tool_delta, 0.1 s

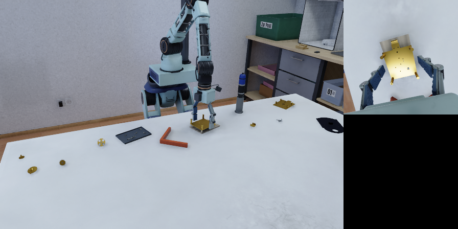R 152 630 1234, 0 100 0, 61 0 -79, 108. Base. Camera 663, 0 43 90, 100 1 0

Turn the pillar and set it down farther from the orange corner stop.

R500500500500500500466 B500500500
